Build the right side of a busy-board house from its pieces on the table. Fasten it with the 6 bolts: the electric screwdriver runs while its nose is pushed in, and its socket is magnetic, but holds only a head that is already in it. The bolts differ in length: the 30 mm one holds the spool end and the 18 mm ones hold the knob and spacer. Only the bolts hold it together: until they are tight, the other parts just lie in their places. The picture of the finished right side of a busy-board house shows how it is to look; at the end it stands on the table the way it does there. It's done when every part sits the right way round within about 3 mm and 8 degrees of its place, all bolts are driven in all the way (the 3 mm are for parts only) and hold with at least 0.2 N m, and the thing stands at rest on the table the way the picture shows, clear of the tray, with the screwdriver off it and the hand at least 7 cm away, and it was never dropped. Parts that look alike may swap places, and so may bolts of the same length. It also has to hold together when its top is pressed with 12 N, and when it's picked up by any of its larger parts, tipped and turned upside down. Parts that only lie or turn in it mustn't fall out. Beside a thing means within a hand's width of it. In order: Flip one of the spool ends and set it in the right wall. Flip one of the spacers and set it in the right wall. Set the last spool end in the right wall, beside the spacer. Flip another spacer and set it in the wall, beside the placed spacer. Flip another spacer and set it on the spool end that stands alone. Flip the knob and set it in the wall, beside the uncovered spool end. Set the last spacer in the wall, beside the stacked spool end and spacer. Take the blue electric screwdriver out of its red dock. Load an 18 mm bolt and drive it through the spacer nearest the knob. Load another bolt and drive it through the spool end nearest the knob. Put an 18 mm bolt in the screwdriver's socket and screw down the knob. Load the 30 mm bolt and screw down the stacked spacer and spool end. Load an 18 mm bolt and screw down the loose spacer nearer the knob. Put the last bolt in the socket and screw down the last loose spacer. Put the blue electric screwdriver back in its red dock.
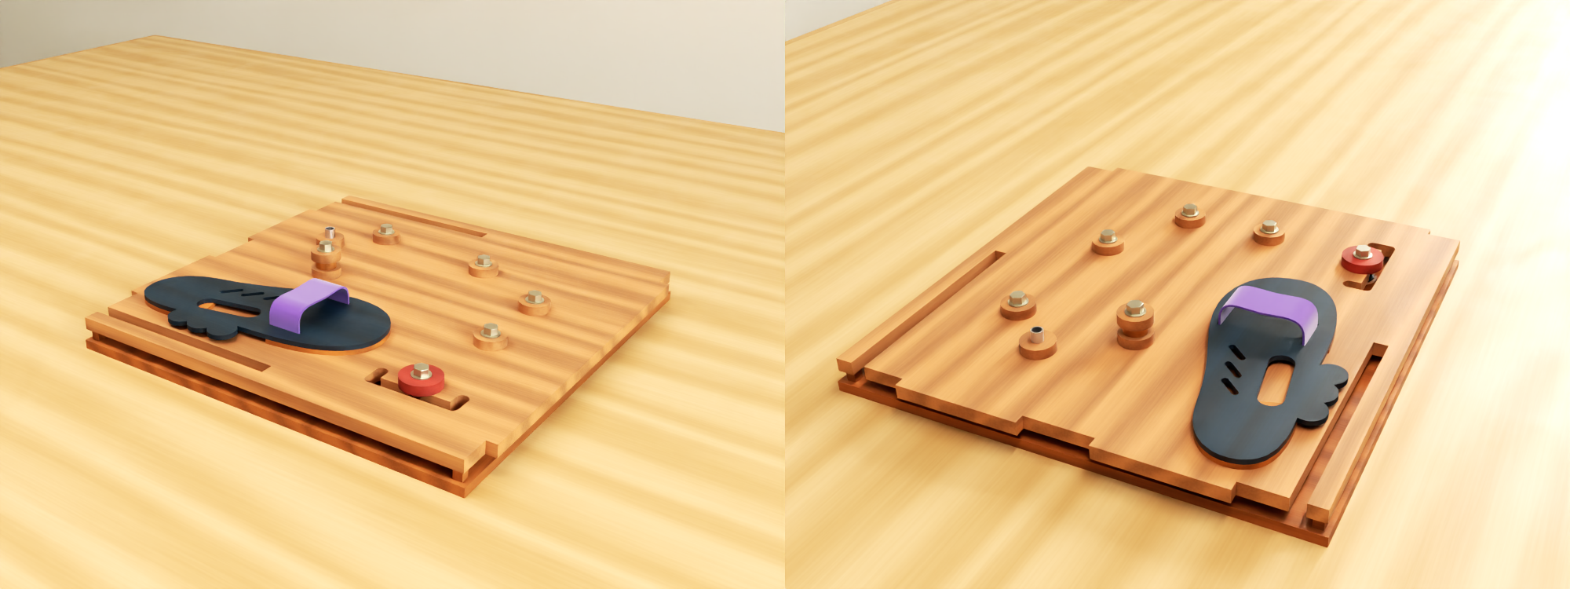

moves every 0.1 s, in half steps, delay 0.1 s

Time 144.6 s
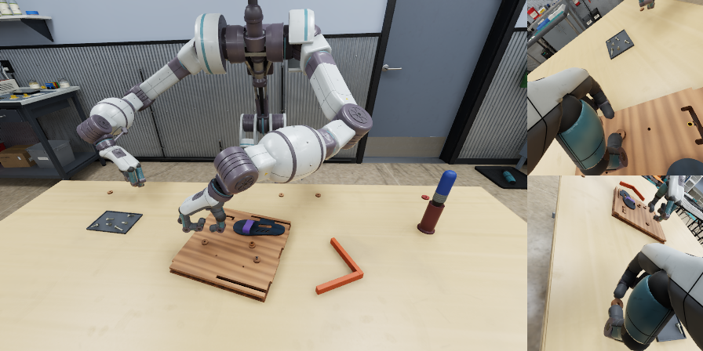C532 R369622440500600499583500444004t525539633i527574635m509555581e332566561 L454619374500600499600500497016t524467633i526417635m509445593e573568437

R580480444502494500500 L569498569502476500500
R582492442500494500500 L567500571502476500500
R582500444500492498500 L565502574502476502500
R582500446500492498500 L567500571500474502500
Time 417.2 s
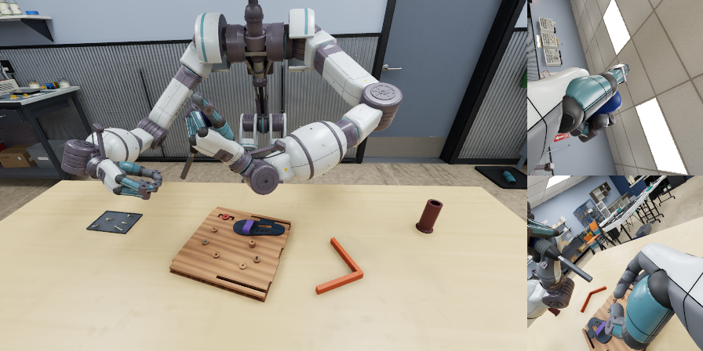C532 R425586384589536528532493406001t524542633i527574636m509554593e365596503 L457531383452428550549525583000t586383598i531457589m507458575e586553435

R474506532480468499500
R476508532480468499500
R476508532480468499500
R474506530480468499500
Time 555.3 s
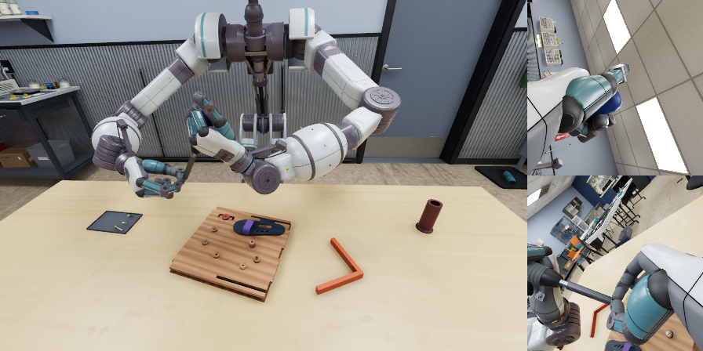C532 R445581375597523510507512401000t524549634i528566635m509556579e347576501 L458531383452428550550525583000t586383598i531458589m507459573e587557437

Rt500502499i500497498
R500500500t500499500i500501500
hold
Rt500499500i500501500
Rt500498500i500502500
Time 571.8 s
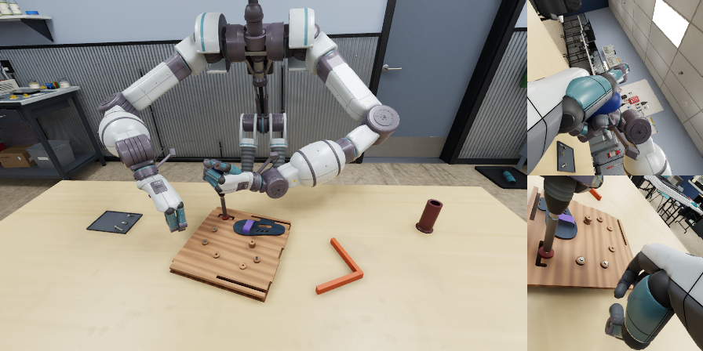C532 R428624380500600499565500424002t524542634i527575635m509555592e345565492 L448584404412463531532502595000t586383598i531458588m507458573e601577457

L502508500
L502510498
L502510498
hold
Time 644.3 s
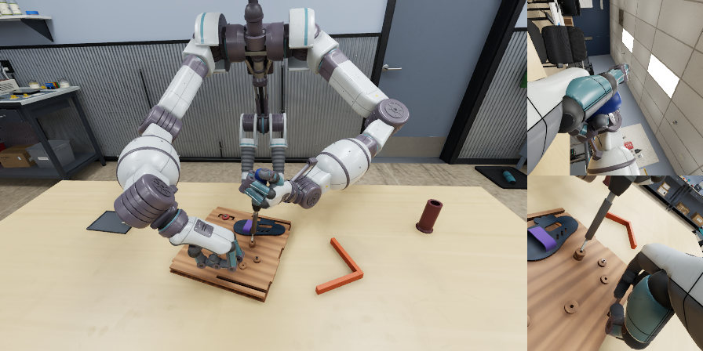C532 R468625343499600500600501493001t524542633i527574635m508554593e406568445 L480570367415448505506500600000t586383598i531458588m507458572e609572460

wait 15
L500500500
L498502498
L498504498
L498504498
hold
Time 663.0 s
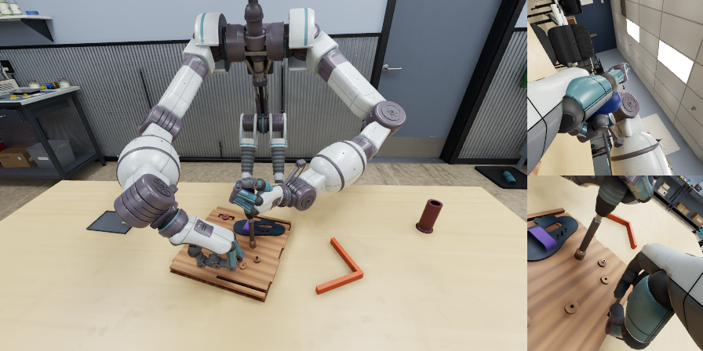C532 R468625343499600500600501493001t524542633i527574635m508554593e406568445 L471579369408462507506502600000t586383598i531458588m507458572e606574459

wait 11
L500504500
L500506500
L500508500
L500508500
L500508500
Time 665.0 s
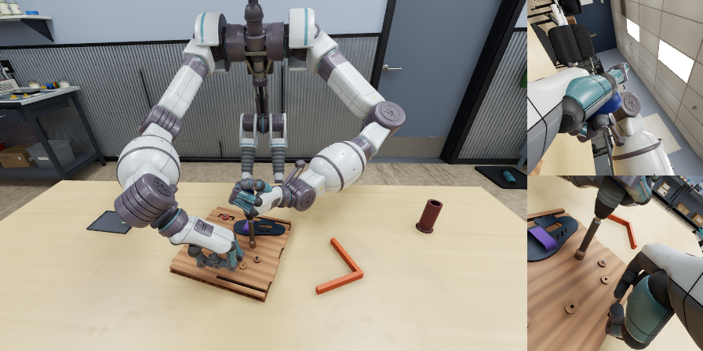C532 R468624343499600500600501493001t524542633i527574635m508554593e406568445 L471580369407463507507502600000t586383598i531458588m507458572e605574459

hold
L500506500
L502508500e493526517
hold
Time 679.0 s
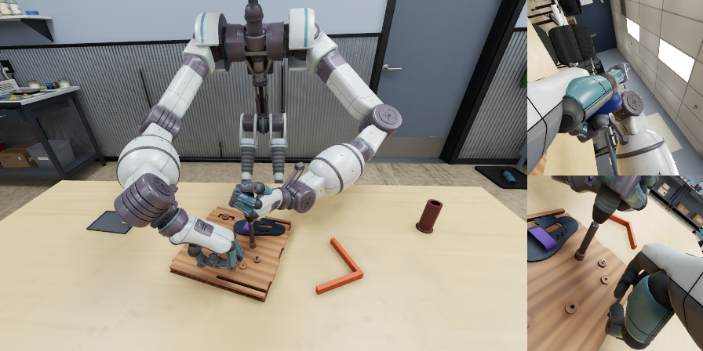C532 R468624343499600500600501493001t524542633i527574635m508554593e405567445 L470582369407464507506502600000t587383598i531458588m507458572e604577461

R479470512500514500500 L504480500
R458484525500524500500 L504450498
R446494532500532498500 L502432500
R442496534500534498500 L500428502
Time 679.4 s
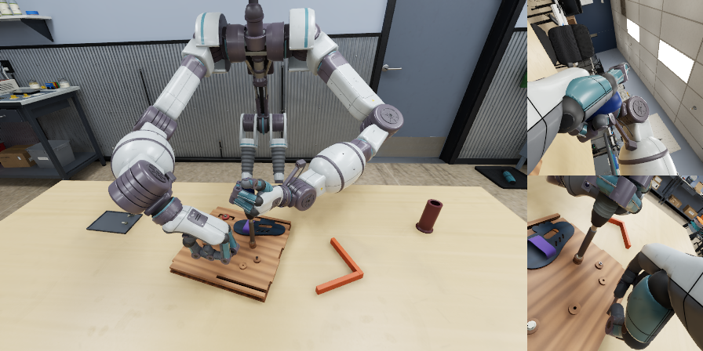C532 R462619346499600499598501480001t524542633i527574635m508554593e393572453 L471576368408462507506502600000t586383598i531458588m507458572e607576461

R443502538502536500500 L498442504
R442502536502536500500 L498454502500500502500e508486495
R442504534500534500500 L492456505499506508500
R442504534500534498500 L485450509497514514500
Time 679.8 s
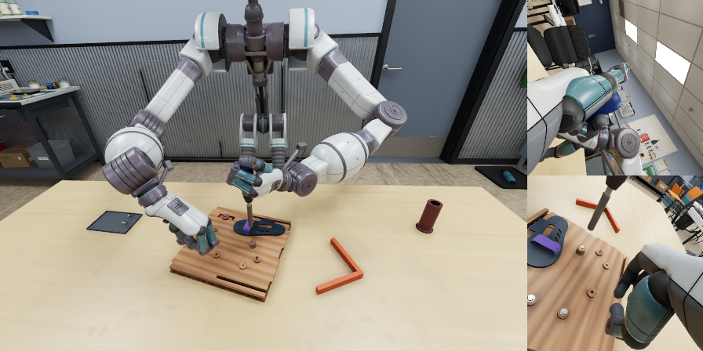C532 R449618354499600500589501454001t524542633i527574635m508554593e378577466 L471564369408460507507502600000t586383598i531458588m507458572e608572460

R442504534500536498500 L479450514495520518500
R440502534500536500500e442506558 L477452516495522520500
R440500534500534500500 L475452518496524522500
R438500535500534500500 L475452518496524522500
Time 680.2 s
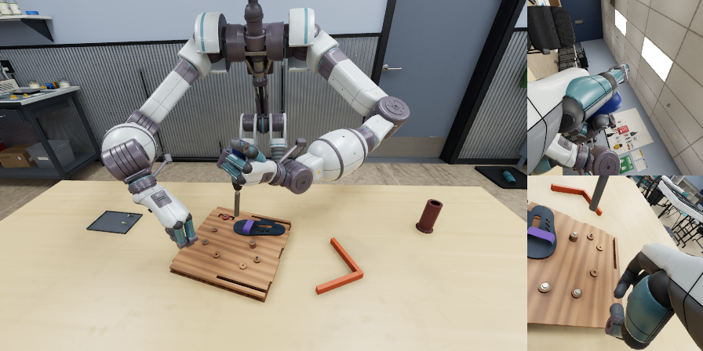C532 R436618361499600500573501432001t524542633i527574635m508554593e365579479 L467552373417448521521507598000t586383598i531458588m507458572e603567452

R440502534500536500500 L473454518494524523500
R442500532500536500500 L475454516494524523500
R442500532500534500500 L475452518496524522500
R442500532500534500500 L475454518496522522500
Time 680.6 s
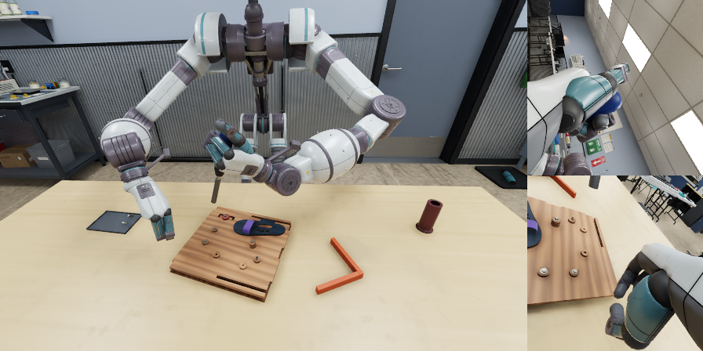C532 R423618369499600500552500415001t524542633i527574635m508554593e356579491 L462542377433436537536515592000t586383598i531458588m507458572e595565445

R442500534500536500500 L475458518496520522500
R442500534500536502500 L479462516495518518500
R442502534502534502500 L483472511497514514500
R444502532500534500500 L489480509499510510500
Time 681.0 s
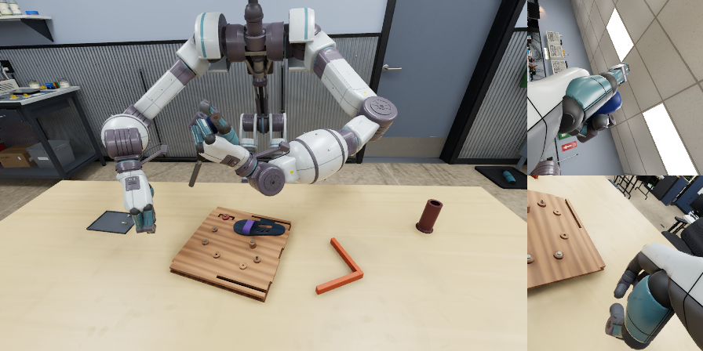C532 R411618376499600500528500404001t524542633i527574635m508554593e349579502 L458532381449428547546524586000t586383598i531458588m507458572e586565441

R444502532500536500500 L494490504498506504500
R442500534500536502500
R442500534500534502500e477490540
R442502534502534502500
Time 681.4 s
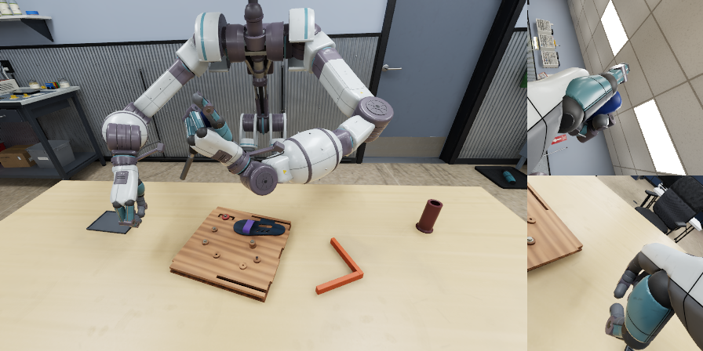C532 R398618383500600500501500400001t524542633i527574635m508554593e344578512 L457531382453427550548526584000t586383598i531458588m507458572e584565440

R442502534502536500500
R442502536500536500500
R443502538500536502500
R441502538502536502500
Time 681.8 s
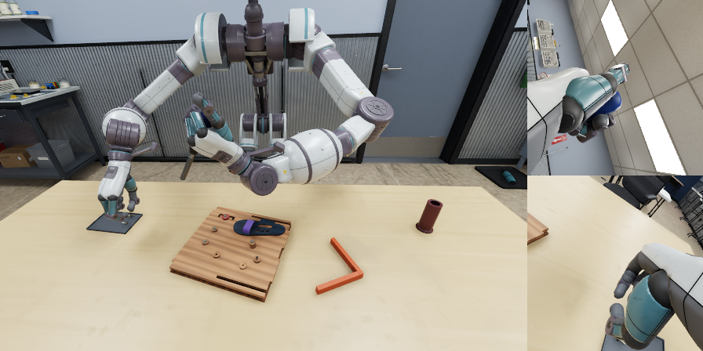C532 R385619391500600500474500403001t524542633i527574635m508554593e341577521 L457531382453427550548526584000t586383598i531458588m507458572e584565440

R440502534502534502500
R444506532500532502500
R458532525500526502500
R475558518502516500500e505512518
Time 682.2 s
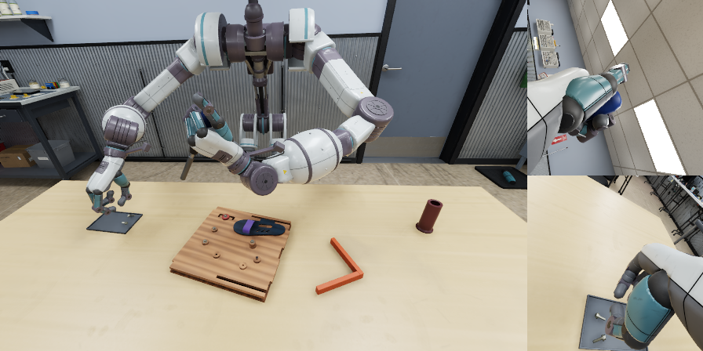C532 R373620398500600499451499413001t524542633i527574635m508554593e339577528 L457531382453427550548526584000t586383598i531458588m507458572e584565440

R491560509502508500500
R496544502
R500524502
hold
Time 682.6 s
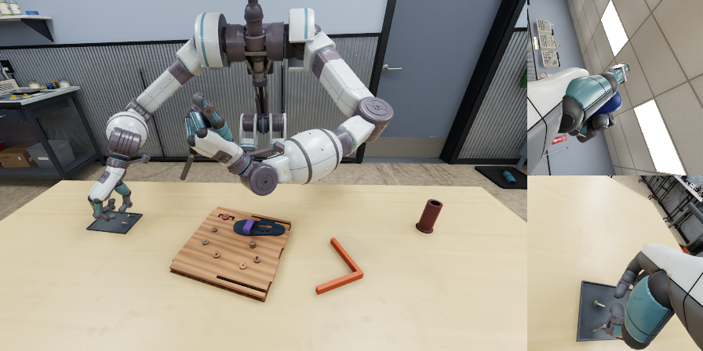C532 R370631400500600500446500416001t524542633i527574635m508554593e341580530 L457531382453427550548526584000t586383598i531458588m507458572e584565440

R502500500
hold
hold
hold
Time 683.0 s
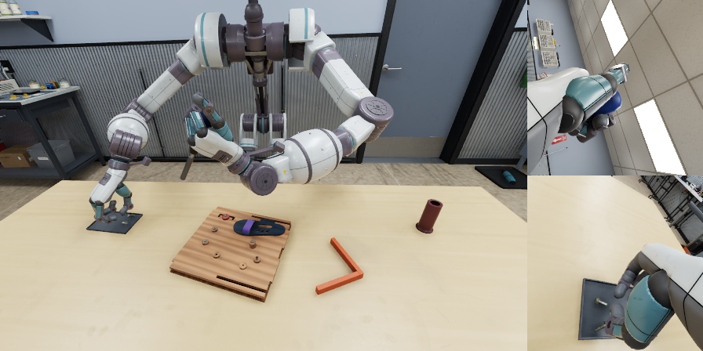C532 R370631400500600500446500416001t524542633i527574635m508554593e341580530 L457531382453427550548526584000t586383598i531458588m507458572e584565440

hold
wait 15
R504502500
R506504498
R508506495
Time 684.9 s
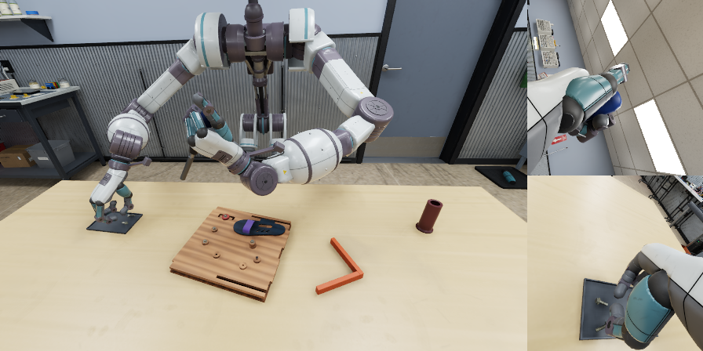C532 R371632400500600500446500416001t524542633i527574635m508554593e341580530 L457531382453427550548526584000t586383598i531458588m507458572e584565440

R508506495500498502500
R508508497
R508508497
R508508495
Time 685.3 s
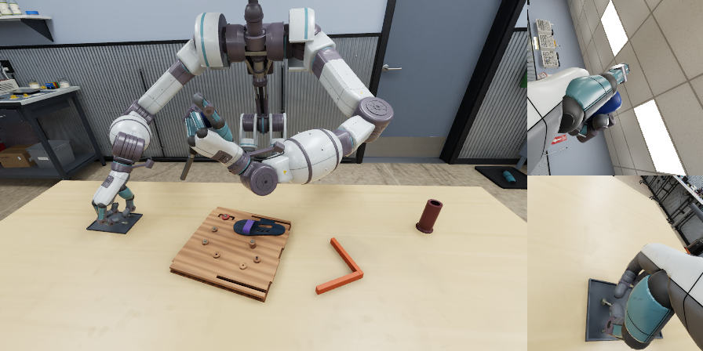C532 R373633399499600500447500415001t524542633i527574635m508554593e343582529 L457531382453427550548526584000t586383598i531458588m507458572e584565440

R508510495
R504510498
R502510500
R500508502
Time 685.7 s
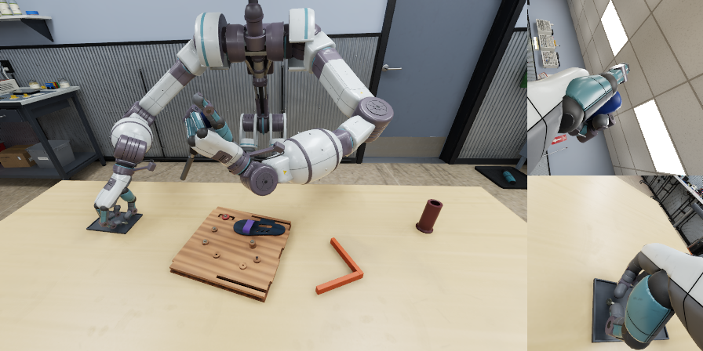C532 R374635398499600500447500415001t524542633i527574635m508554593e344583528 L457531382453427550548526584000t586383598i531458588m507458572e584565440

R500510502
R500508500
R502508500
R500506500
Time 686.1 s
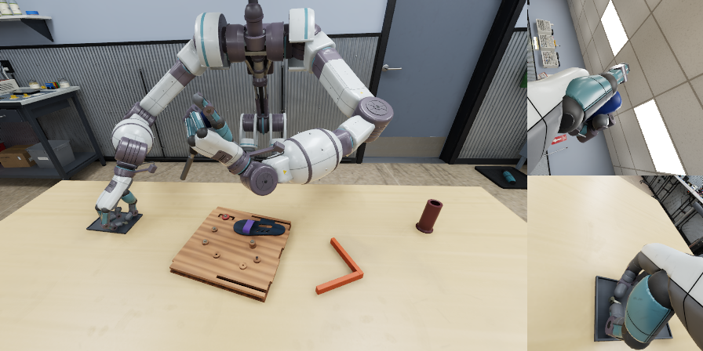C532 R374637398499600500447500415001t524542633i527574635m508554593e344584528 L457531382453427550548526584000t586383598i531458588m507458572e584565440

R500510502
R500512502
R502514502
Ri499501502
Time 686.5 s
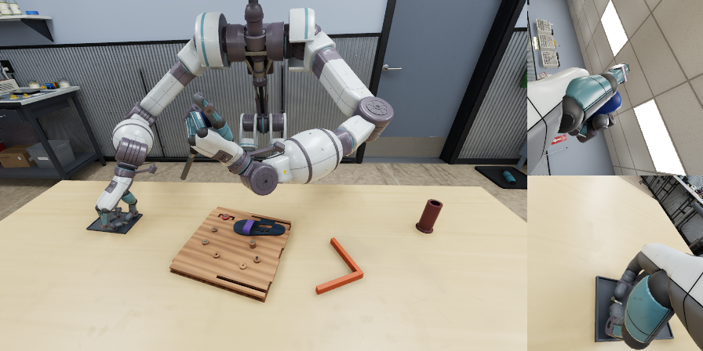C532 R374637398499600500447499415001t524543633i527574634m508554593e345584528 L457531382453427550548526584000t586383598i531458588m507458572e584565440

R500502500500500500500
Rt501499501
hold
Ri499502502
hold
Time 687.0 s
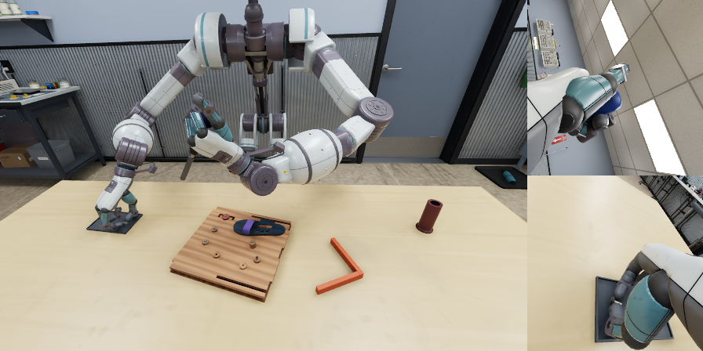C532 R374637398499600499447499415001t524542633i527573635m508554593e344584528 L457531382453427550548526584000t586383598i531458588m507458572e584565440

hold
Ri499502502
Rt500503500i500499501
R500506502t499505500i500496501
R500508502t500505500i501495501
R502504502t500504500i501496501
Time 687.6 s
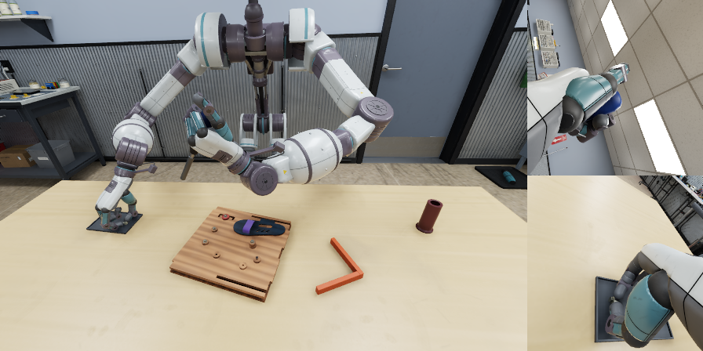C532 R374637398499600499447499415000t524546633i527570635m508554593e344584529 L457531382453427550548526584000t586383598i531458588m507458572e584565440

R502504502t500504500i500496501
R500508500t500504500i500499501
R500510500t500500499i500499500
R500512502t501502497i501498498m500500497
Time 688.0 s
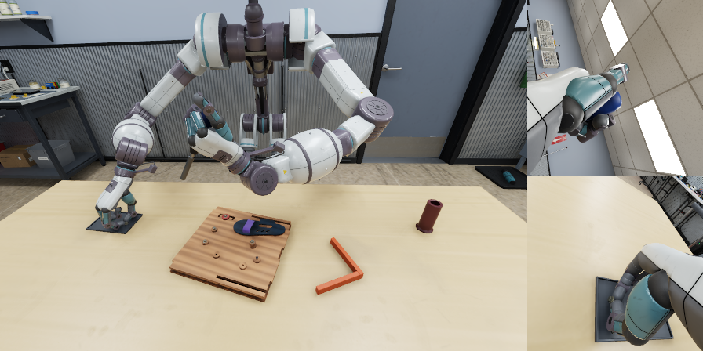C532 R374637398499600499447499415000t524548634i528568635m508554593e344584529 L457531382453427550548526584000t586383598i531458588m507458572e584565440

Rt501504497i501496498m500499496
Rm500500496
Ri500496499m500500496
R502516502m500500496
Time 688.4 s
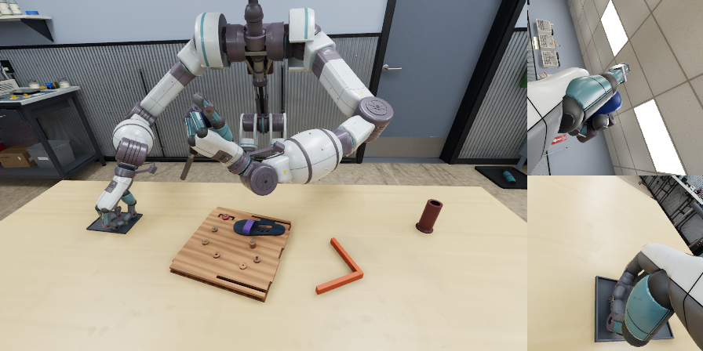C532 R374637398499600499447499415000t524548632i528567634m508554588e345584529 L457531382453427550548526584000t586383598i531458588m507458572e584565440

Rm500500496
R502514502m500500496
Rm500500496
Rm500500496
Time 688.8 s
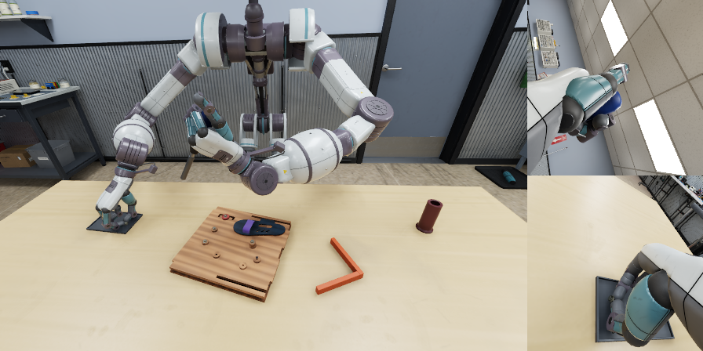C532 R374637398499600499447498415000t524548632i528567634m509554582e345584529 L457531382453427550548526584000t586383598i531458588m507458572e584565440

hold
R500514502m500501498e549558514
hold
R502510504m500501499
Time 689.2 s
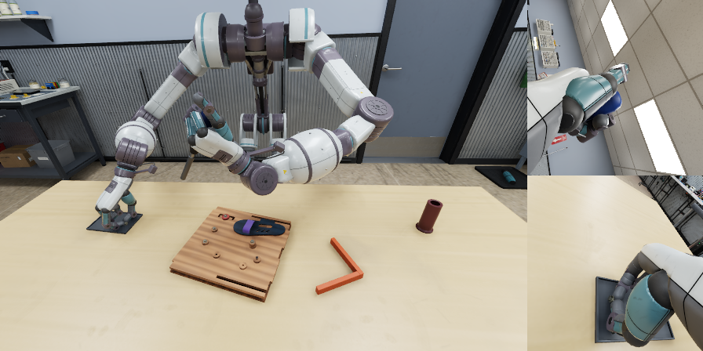C532 R374637398500600499447499415000t524548632i528567634m509555579e350591531 L457531382453427550548526584000t586383598i531458588m507458572e584565440

R500506502t500503499i500497499
R500498502
R500488502
R500478502
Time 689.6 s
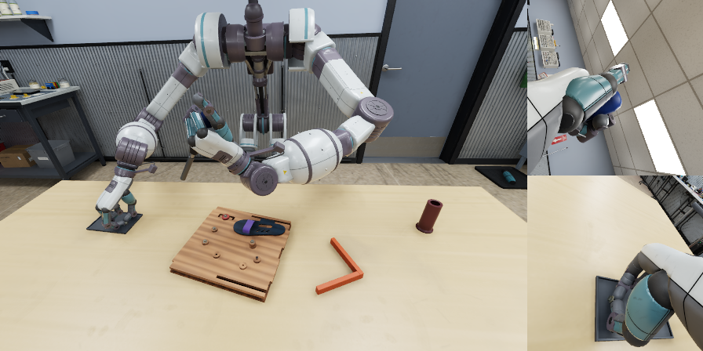C532 R374636398499600500447499415000t524548632i528567635m509556579e350591530 L457531382453427550548526584000t586383598i531458588m507458572e584565440

R500470500
R500476500t501502500m500500501
hold
hold
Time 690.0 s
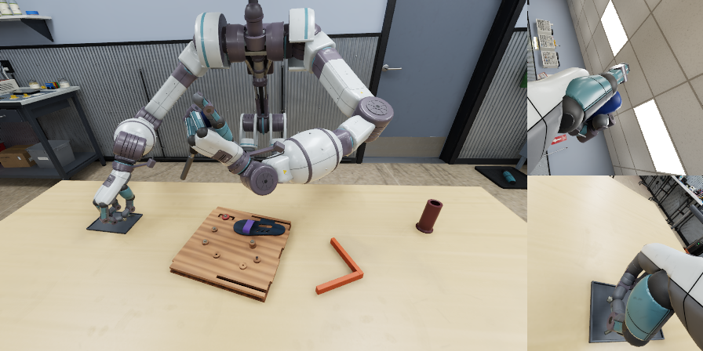C532 R374632398499600500447499415000t525548633i528567635m509556580e349590530 L457531382453427550548526584000t586383598i531458588m507458572e584565440

hold
Rt500502499
hold
Rm500500501
hold
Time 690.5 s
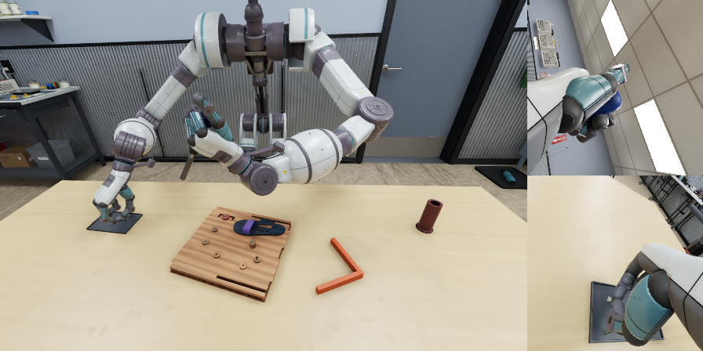C532 R374632398499600500447499415000t525548633i528567635m509556581e349590530 L457531382453427550548526584000t586383598i531458588m507458572e584565440

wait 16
R502490500t500503498i501495498
R502472500t500504498m500500499
R504450500500498498500
R512430497499496492500m500500498
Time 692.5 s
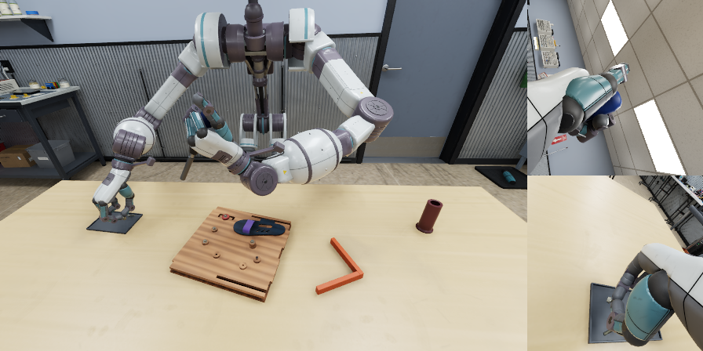C532 R374628398499600500447499415000t524548633i528567635m509556580e348588529 L457531382453427550548526584000t586383598i531458588m507458572e584565440

R526428492499494484500
R539446485496490474500
R551466480496488468500e505504490
R553476480496488466500
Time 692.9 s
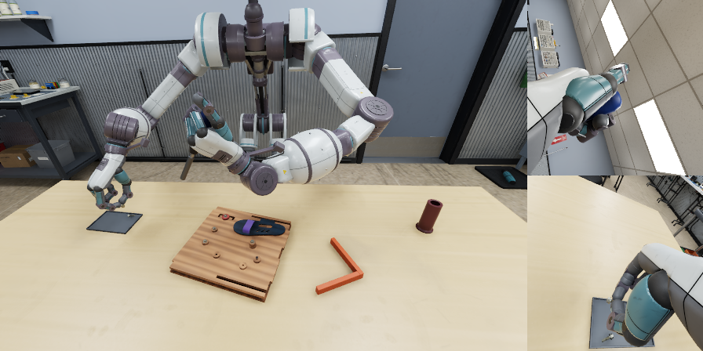C532 R382615396513599498452504412000t524548633i528567635m509556579e348588526 L457531382453427550548526584000t586383598i531458588m507458572e584565440

R553476480495486464500
R555476480493486464500
R555478478493488464500
R554478474493488464500
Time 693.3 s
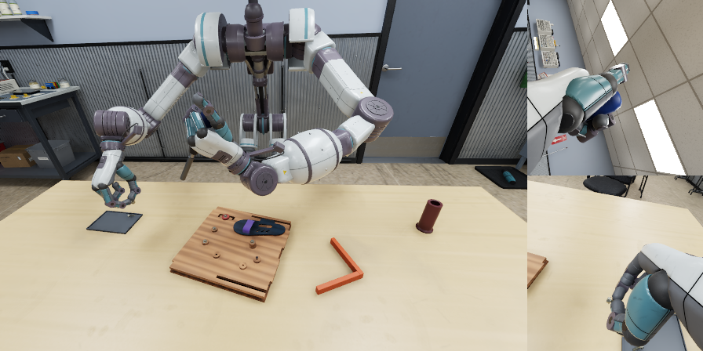C532 R395609391538592497463512408000t524548633i528567635m509556578e352591523 L457531382453427550548526584000t586383598i531458588m507458572e584565440

R556478474493488464500
R556478474493488464500i501495497
R556480476493486464500
R557478478493486464500
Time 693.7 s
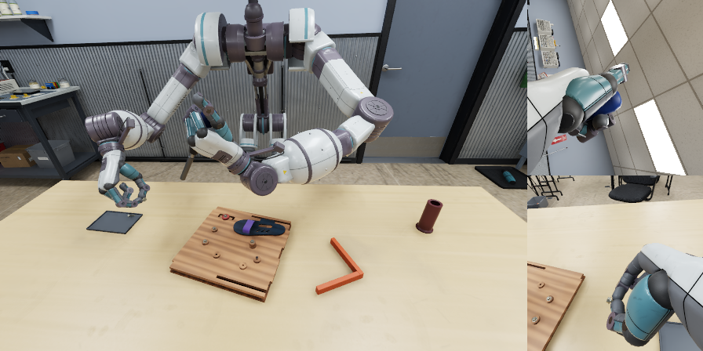C532 R408604386561579498476516404000t524548633i528567635m509556578e358596518 L457531382453427550548526584000t586383598i531458588m507458572e584565440

R557478480495488464500
R559480478495488464500
R560480476493488464500
R558482476493488464500
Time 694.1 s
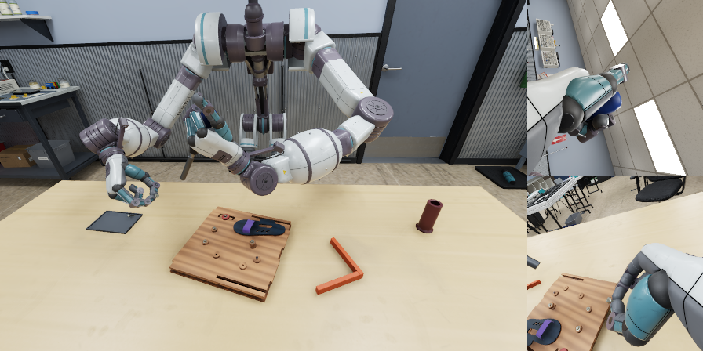C532 R421598381579561502490516402000t524548633i528567635m509556578e368601512 L457531382453427550548526584000t586383598i531458588m507458572e584565440

R556484476494488466500
R556484476496488466500
R553476478496490470500
R547464485497494480500
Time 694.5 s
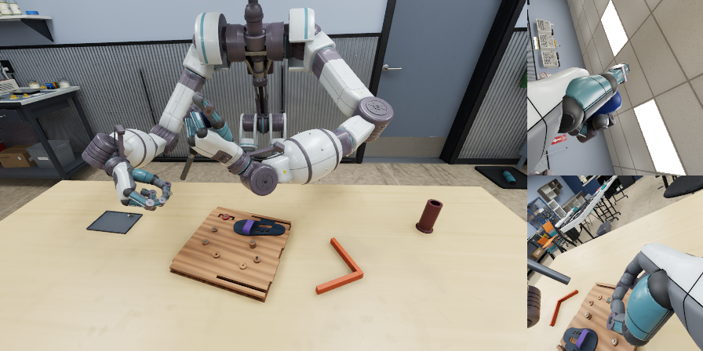C532 R435593376592539509504513401000t524548633i528567635m509556578e379606505 L457531382453427550548526584000t586383598i531458588m507458572e584565440

R539456491497496490500
R528458496
R516472501
R506488502
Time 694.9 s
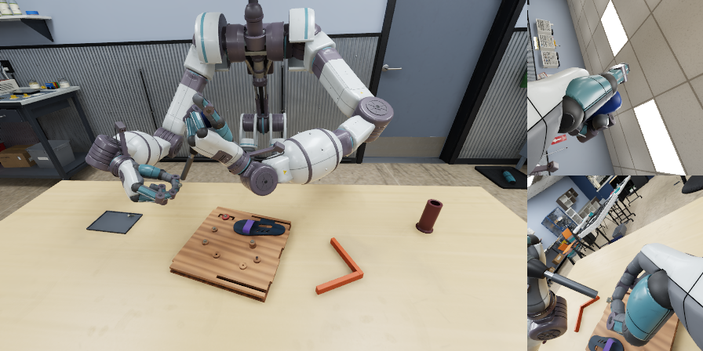C532 R442585374594533511507511401000t524548633i528567635m509556578e381606501 L457531382453427550548526584000t586383598i531458588m507458572e584565440

R500496500
hold
hold
hold
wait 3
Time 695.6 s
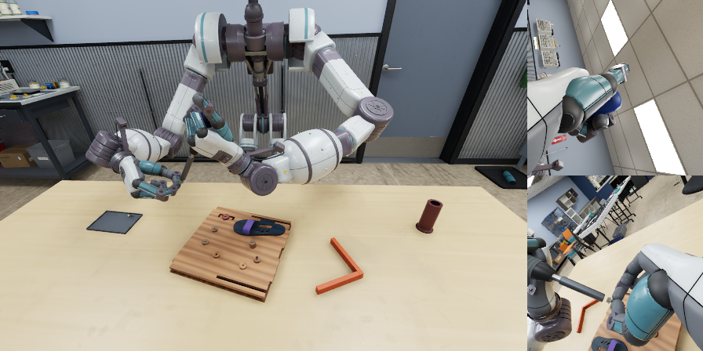C532 R443584374594533510507511401000t524548633i528567635m509556578e381606501 L457531382453427550548526584000t586383598i531458588m507458572e584565440

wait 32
R502498500t501507497i502492495m500500501
R504496500t502512494i503487492
R504492502t502514493i502486491
R502492502
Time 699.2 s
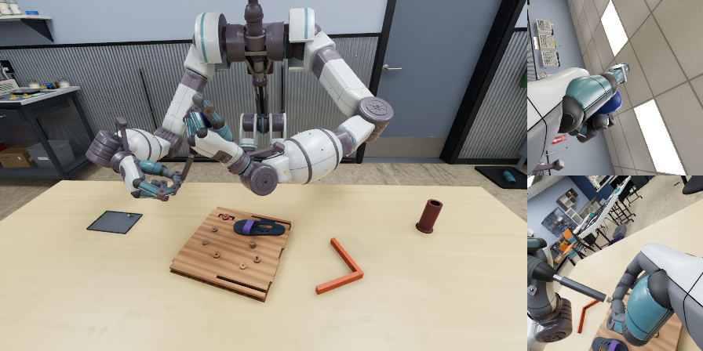C532 R443583374594533510507512401000t524549633i528566635m509556579e381606501 L457531382453427550548526584000t586383598i531458588m507458572e584565440

R502494500i503486491m500500499
R504494500
hold
hold
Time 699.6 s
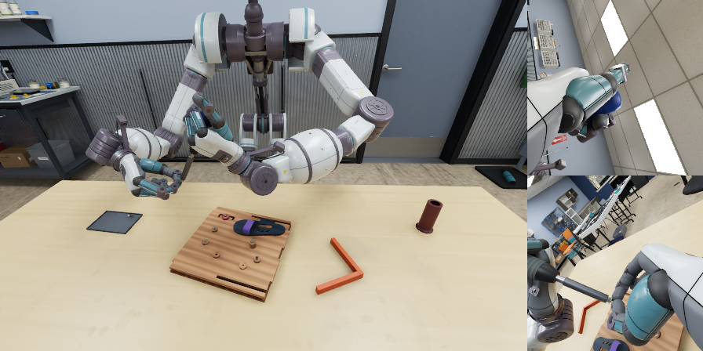C532 R444582374594533510507512401000t524549633i528566635m509555578e381606500 L457531382453427550548526584000t586383598i531458588m507458572e585565440

hold
hold
hold
hold
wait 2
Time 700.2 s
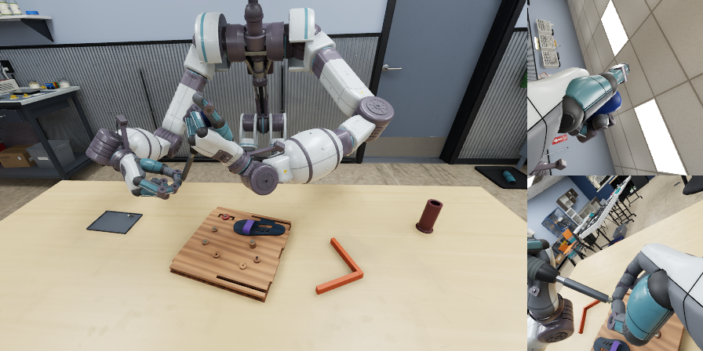C532 R444582374594533510507511401000t523549633i528567635m509555578e381606500 L457531382452427550548526584000t586383598i531458588m507458572e585565440

hold
hold
hold
hold
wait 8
